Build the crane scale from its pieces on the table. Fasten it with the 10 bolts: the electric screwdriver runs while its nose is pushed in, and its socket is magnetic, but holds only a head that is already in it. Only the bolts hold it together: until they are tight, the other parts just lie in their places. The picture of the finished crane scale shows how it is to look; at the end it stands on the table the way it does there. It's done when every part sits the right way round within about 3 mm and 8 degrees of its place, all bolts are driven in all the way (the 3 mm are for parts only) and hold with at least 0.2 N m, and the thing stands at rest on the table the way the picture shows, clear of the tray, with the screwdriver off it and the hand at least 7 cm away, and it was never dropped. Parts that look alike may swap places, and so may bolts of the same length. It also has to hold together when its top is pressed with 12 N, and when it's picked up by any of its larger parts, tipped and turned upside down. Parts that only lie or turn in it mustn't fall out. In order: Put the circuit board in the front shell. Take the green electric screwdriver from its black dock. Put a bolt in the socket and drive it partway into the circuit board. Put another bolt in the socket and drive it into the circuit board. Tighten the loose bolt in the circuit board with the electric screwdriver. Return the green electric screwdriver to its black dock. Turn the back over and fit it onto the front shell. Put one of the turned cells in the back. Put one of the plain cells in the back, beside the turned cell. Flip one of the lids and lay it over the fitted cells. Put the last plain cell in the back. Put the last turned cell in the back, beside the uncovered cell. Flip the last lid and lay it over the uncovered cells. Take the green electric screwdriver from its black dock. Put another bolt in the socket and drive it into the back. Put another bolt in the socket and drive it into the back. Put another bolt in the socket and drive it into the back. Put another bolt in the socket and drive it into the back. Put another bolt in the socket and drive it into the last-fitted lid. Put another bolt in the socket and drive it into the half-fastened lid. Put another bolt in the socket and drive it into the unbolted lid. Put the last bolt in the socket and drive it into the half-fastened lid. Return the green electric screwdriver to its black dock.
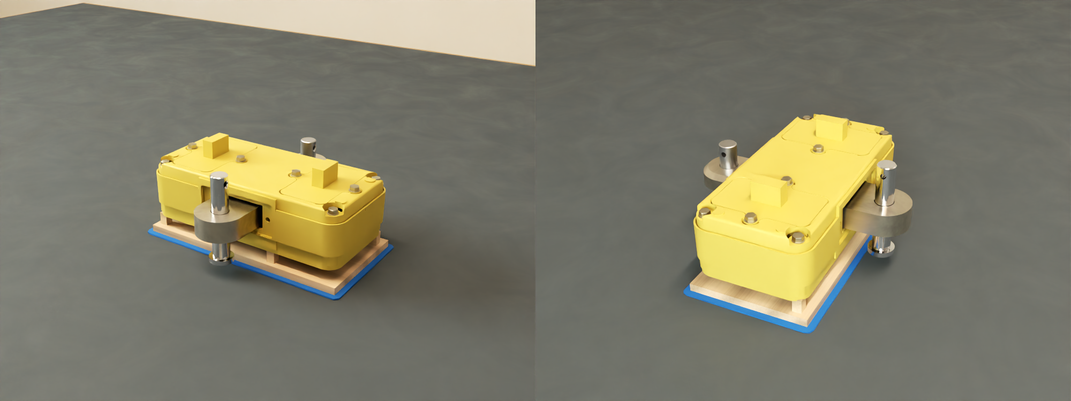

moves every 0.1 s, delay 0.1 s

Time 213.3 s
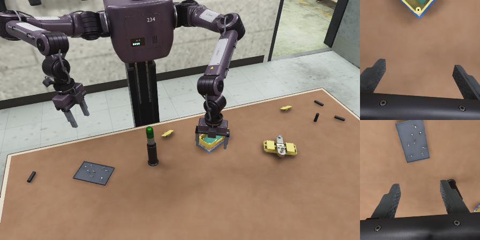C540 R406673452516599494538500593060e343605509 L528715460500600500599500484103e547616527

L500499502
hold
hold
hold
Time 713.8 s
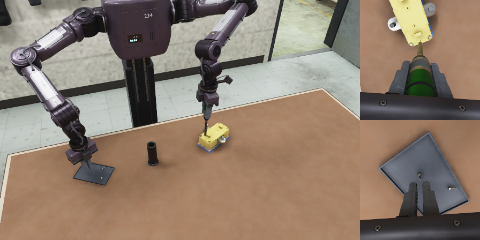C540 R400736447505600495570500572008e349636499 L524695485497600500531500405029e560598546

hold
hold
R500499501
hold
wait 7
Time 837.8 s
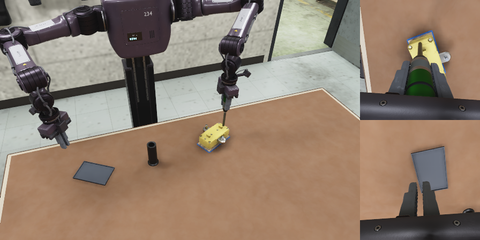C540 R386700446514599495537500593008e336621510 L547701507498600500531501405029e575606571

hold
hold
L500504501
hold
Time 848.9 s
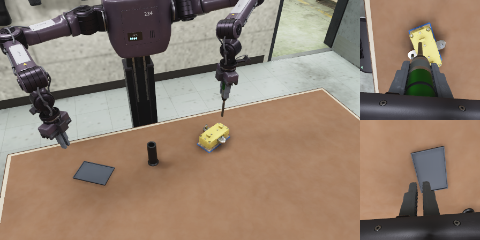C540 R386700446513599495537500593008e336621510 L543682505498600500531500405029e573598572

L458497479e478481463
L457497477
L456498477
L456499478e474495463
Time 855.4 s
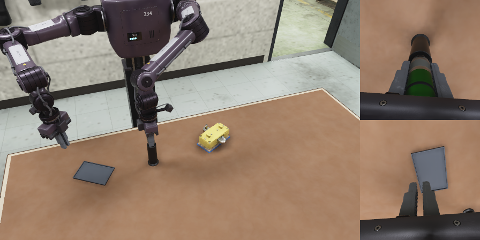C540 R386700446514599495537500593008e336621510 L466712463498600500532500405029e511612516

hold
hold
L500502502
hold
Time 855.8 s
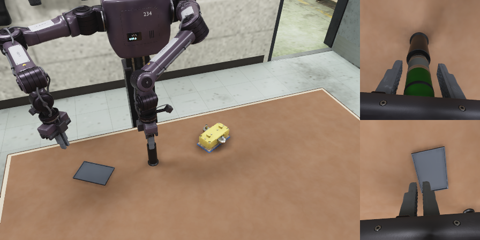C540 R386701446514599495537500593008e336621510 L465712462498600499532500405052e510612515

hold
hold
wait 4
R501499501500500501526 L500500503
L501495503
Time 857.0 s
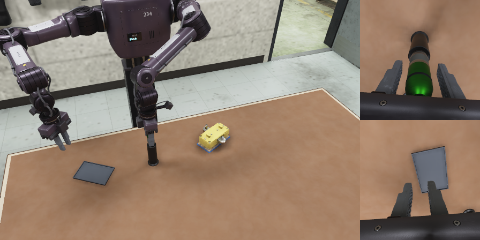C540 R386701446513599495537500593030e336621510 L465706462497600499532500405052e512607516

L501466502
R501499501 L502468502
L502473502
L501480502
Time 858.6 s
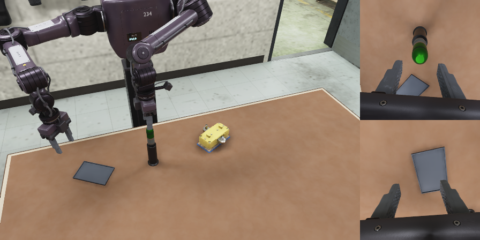C540 R386701446513599495537500593060e336621510 L465686462497600499532500405052e513596519

done
